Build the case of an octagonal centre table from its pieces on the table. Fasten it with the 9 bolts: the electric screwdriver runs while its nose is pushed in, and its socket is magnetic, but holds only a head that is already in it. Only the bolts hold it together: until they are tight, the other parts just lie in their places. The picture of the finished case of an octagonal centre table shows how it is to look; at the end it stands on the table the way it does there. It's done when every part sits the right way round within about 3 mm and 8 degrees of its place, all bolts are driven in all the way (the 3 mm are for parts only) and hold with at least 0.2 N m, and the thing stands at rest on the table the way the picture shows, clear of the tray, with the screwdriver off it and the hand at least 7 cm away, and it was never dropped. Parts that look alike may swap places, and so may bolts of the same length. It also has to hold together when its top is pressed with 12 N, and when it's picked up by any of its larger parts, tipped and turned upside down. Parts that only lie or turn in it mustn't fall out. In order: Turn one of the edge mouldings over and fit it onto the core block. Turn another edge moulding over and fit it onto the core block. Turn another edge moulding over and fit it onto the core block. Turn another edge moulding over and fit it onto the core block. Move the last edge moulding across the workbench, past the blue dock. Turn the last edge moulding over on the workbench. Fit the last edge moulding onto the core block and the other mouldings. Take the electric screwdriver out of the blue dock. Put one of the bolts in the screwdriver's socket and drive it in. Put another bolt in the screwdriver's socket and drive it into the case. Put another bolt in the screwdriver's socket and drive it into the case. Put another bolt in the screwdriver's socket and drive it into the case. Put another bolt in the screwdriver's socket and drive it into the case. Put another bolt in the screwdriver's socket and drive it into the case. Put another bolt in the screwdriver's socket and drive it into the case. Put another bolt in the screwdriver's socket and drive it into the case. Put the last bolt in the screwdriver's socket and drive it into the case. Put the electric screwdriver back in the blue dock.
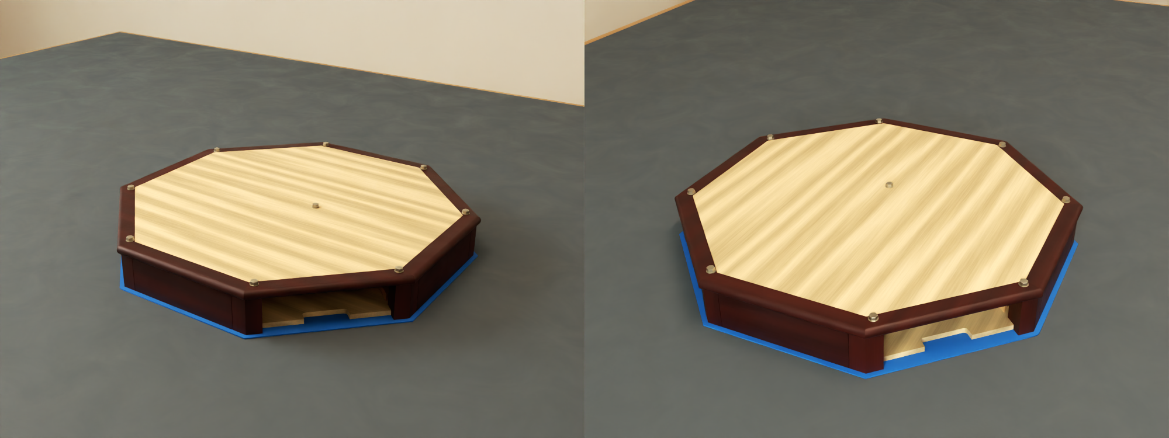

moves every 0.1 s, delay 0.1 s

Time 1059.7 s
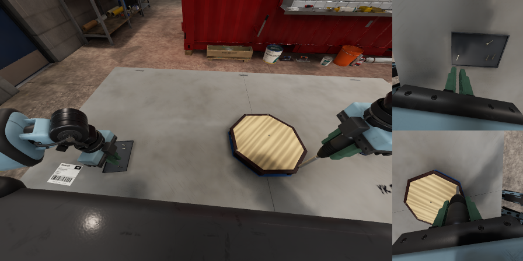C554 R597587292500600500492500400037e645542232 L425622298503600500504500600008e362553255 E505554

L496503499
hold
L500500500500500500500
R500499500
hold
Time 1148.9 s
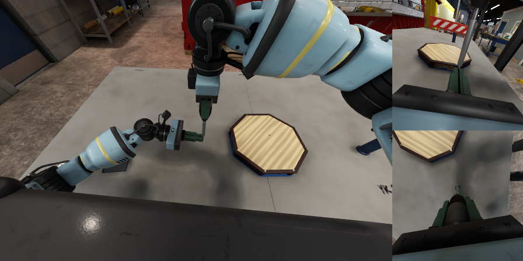C554 R509573317500600501492501400036e581532294 L509609318599515493493499400001e398600269 E505554

R500499500 L499500500500500500503
R500497500 L499501499
R500495500 L497501499500500500495
R501493500 L493500500500500501500e495494499
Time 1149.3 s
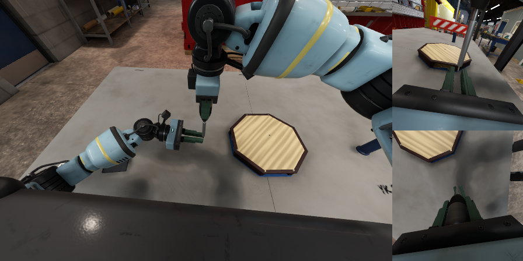C554 R509572317500600501492501400036e581532294 L509609317599515493493500400015e397600269 E505554

R505491501 L487499500500500503507
R512489502e510487496 L478498501501500506500
R520488503e517484493 L470499501502501511500e475477501
R528488506 L461497501502501516500
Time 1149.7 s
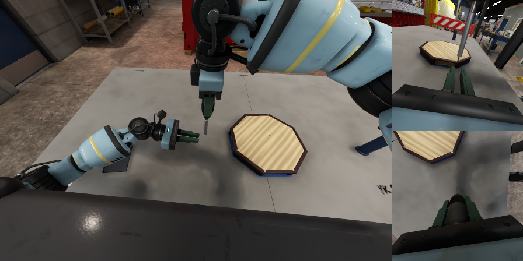C554 R513569318500600500492500400036e585527292 L501609317597522493493500400012e389592269 E505554

R536490508 L454497502503501520500
R544499509 L450502501503501523500
R548498511 L447500503504501525504
R551500511 L445503502504502526500
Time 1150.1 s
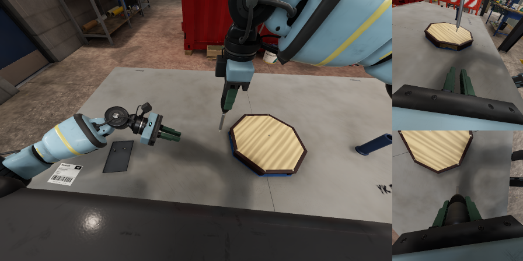C554 R530567322500600501492501400036e599529287 L480609319586551494491502400013e376576268 E505554

R551500511 L444505501503502526500
R550501512e530502482 L442507501503502527500
R549502511 L442509501503502527500
R550502511 L443511502503502527500
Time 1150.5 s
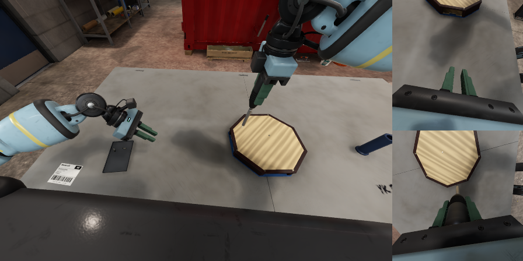C554 R552568327500600500492500400036e613531279 L455611319558581495488503401016e369565265 E505554

R550503511 L444514503503502526505
R550504511 L446515504503503526500
R549505510 L451516503502503524500
R549506510 L459516502502502521497
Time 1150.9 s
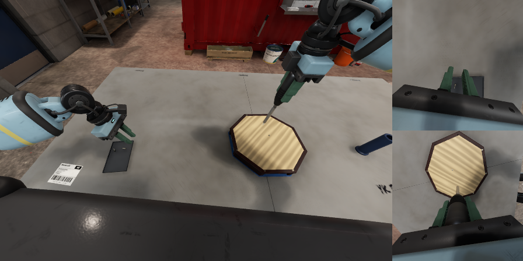C554 R574570332500600500492500400036e622534272 L431617320523597498483502401021e367561263 E505554

R549507510 L469514501501501517500
R549508510 L479510501501501512500
R548510510e509502490 L487507500500501507507
R546514510500500499500 L494504500500501503500
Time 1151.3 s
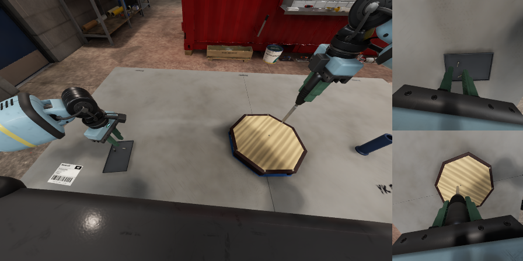C554 R596574336500600500492500400036e627536267 L419623321501600499481500402018e367561263 E505554

R541517509 L498501500
R536520508 L500501499
R530518507
R521515505
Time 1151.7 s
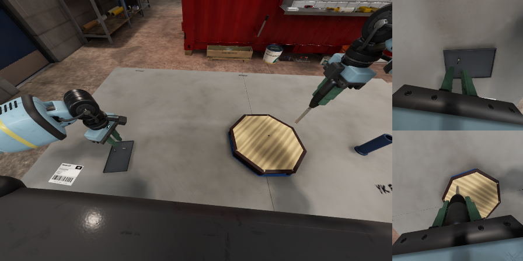C554 R614583340500600500492500400036e628540265 L418624321500600500481499402018e367562263 E505554

R513512503
R506508502
R502504501
R499501500
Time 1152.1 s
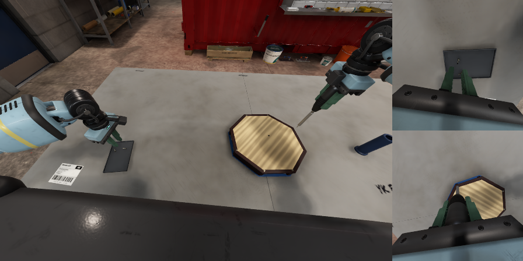C554 R619588342500600500492500400036e629541266 L418624321500600499481499402018e367562263 E505554

hold
hold
hold
hold
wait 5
